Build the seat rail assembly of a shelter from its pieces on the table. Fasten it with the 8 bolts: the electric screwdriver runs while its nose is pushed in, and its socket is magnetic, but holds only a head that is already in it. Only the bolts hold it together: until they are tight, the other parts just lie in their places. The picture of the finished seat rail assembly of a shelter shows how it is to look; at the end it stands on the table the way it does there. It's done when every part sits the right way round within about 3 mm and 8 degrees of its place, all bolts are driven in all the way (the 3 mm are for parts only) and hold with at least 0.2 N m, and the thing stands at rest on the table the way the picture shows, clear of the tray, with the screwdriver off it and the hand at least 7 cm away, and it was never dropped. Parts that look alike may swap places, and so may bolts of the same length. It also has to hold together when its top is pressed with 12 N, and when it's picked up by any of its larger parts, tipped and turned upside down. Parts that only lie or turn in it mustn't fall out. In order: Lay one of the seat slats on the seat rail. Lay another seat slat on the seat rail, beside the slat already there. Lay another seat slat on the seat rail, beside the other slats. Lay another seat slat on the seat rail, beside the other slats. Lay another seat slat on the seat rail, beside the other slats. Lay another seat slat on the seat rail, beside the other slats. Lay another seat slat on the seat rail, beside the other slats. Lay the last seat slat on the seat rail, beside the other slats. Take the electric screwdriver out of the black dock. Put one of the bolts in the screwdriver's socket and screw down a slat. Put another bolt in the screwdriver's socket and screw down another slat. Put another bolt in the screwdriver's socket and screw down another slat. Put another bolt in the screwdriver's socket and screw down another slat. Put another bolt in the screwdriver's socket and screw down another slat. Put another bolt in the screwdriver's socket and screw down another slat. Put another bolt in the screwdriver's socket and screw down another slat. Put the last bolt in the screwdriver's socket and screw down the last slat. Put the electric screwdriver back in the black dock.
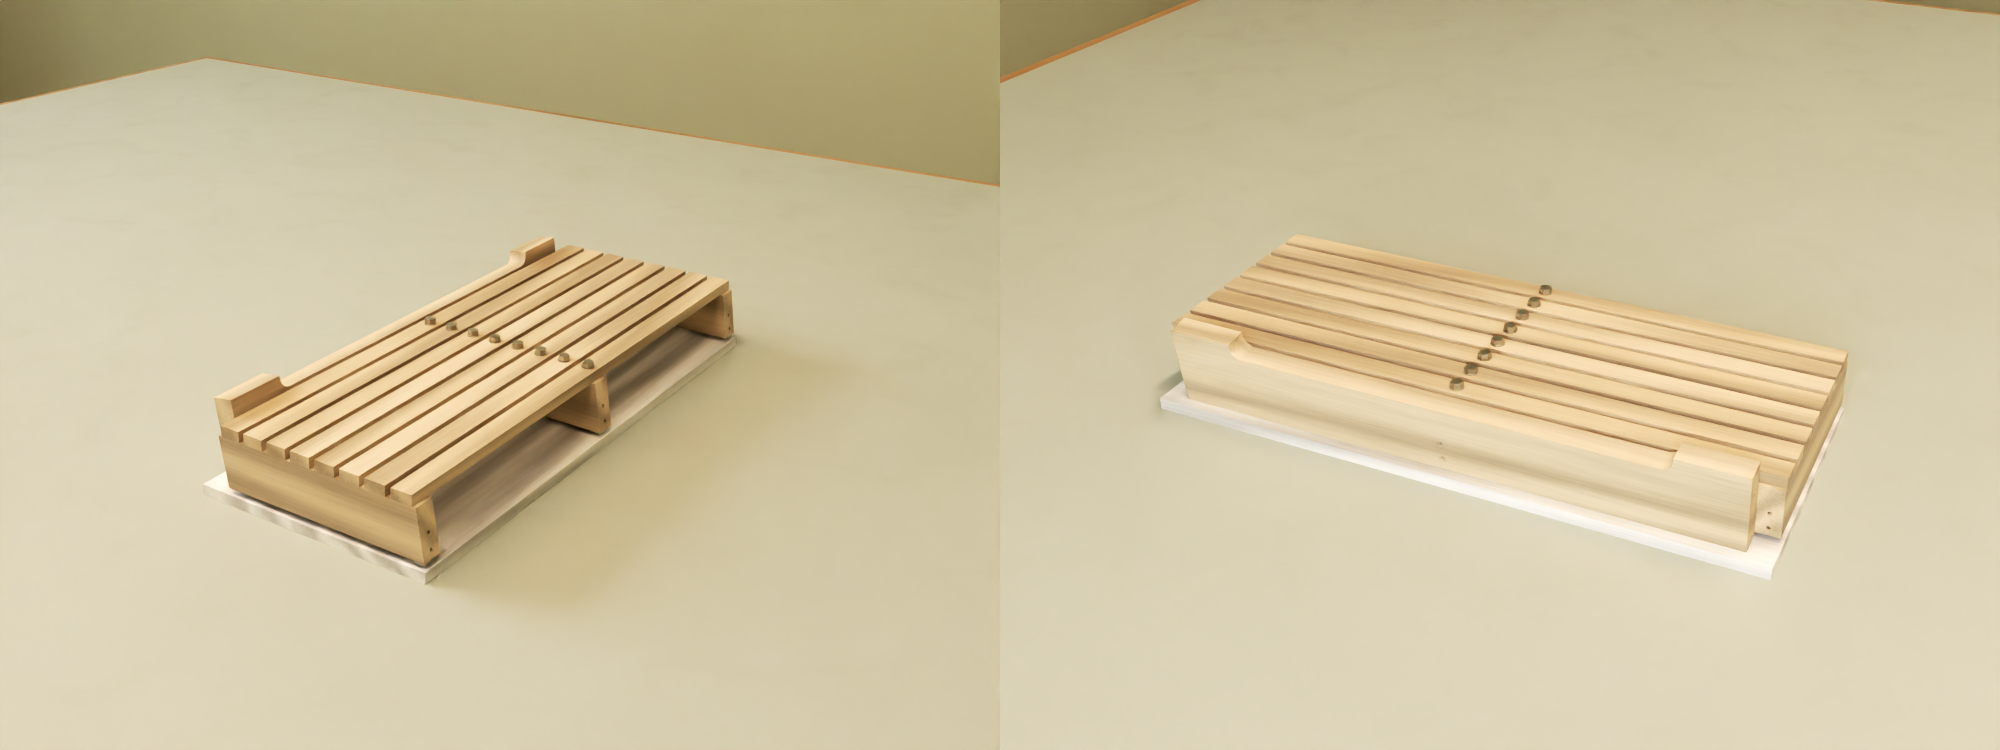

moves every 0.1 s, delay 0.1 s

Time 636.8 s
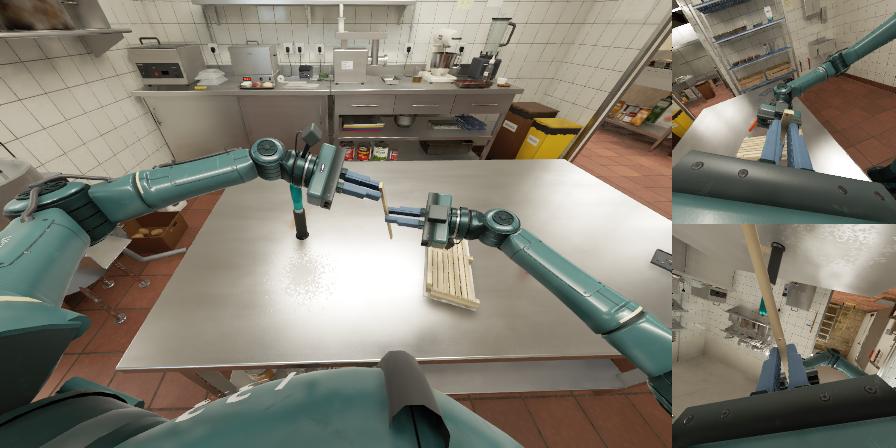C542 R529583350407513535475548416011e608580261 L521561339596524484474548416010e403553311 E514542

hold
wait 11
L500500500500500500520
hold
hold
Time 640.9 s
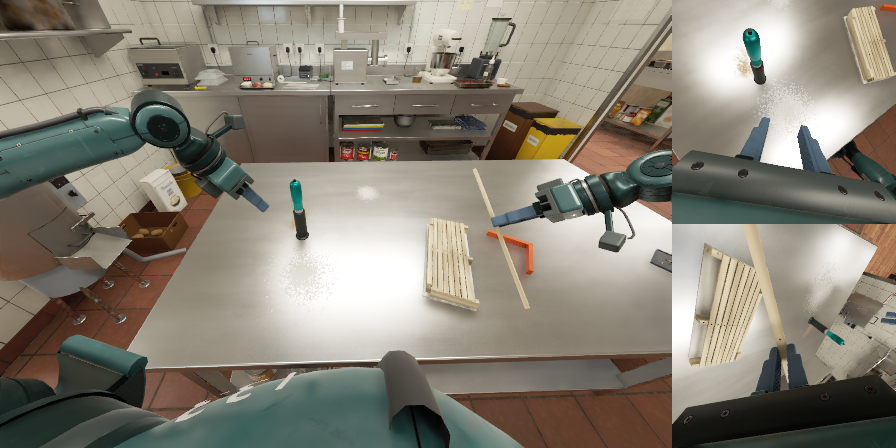C542 R588583340437572530423448463010e628545248 L456575349532590531573498431040e378536287 E514542

R543530493480524495500
R542531492481525494500
R543533491482526494500
R542529493484525494500
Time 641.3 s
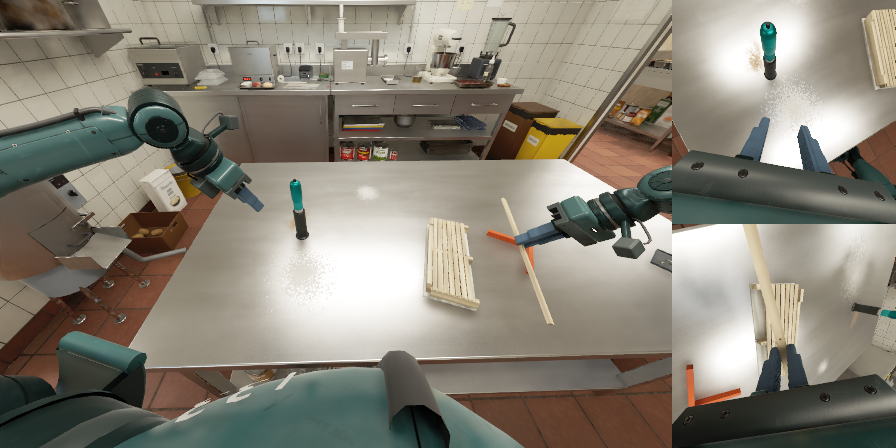C542 R607596336453584526414449509010e628543247 L454575349527591532577500437040e378535287 E514542

R538526493486523494500
R530521495489519494500
R521515496493513496500
R513509497496507498500
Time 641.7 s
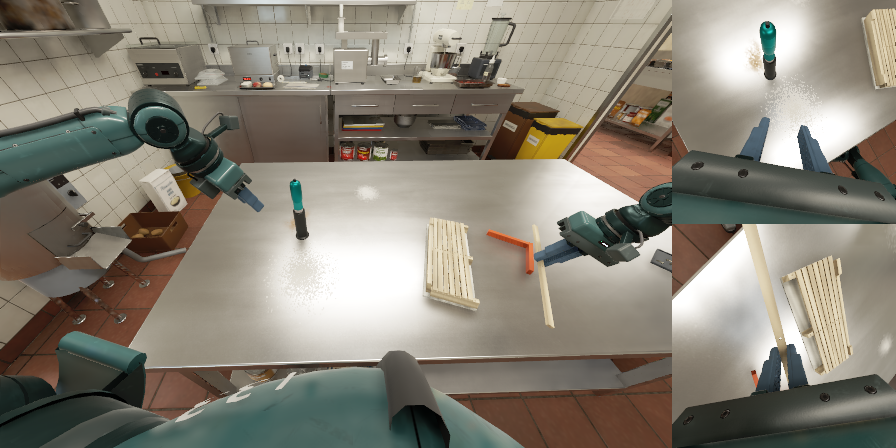C542 R621606334466592521419460543010e627544249 L454575349527591532577500436040e378535287 E514542

R505504499499503499500
R501501500
hold
hold
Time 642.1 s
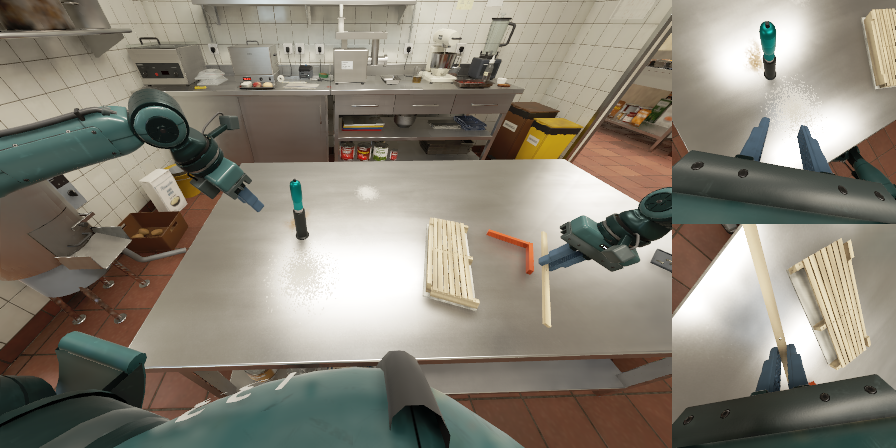C542 R626610333471594520422465553010e627545249 L454575349527591532577499436040e378535287 E514542

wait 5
B500498506
B501492520
B502484538
B503477553
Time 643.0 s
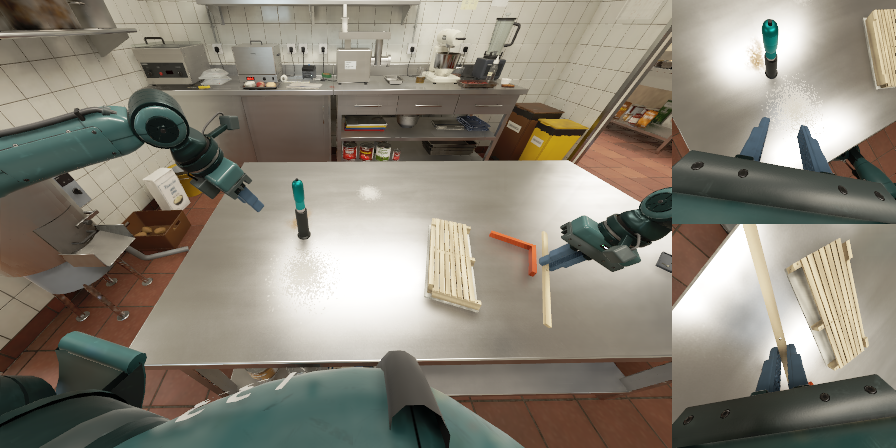C542 R626609333471594520422465553010e627545249 L454575349527591532577499436040e378535287 E514542

B503474561
B503475561
B502479552
B501484538
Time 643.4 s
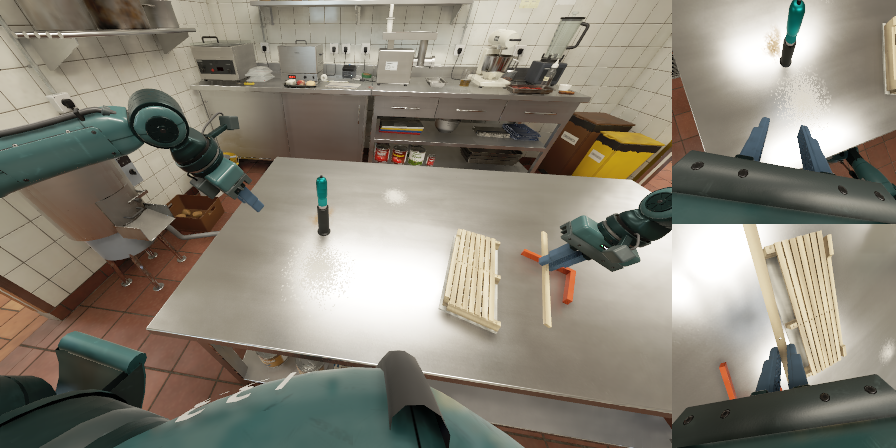C542 R626610333471594520422465552010e627545249 L454575349527591532577500436040e378535287 E514542

B501492518
hold
hold
hold
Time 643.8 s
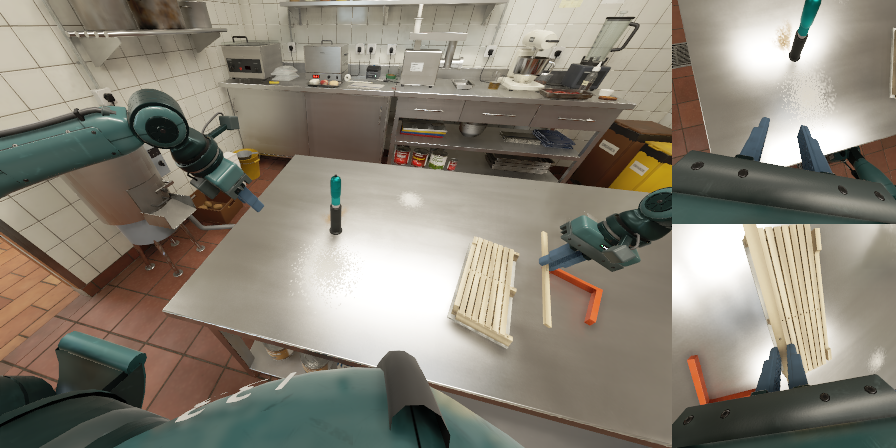C542 R626610333471594520422465553010e627545249 L454575349527591532577500436040e378535287 E514542

hold
hold
hold
hold
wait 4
